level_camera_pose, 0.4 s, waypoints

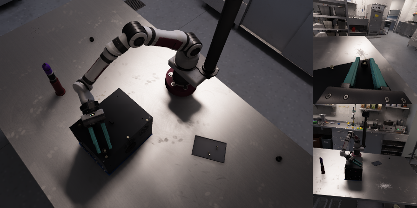R -153 873 293, 37 32 -87, -92 0 -39, 31. Camera 1078, 4 88 48, 100 -4 0
R462718323537532413408500461031

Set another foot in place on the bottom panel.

R460712326537533413408500461031
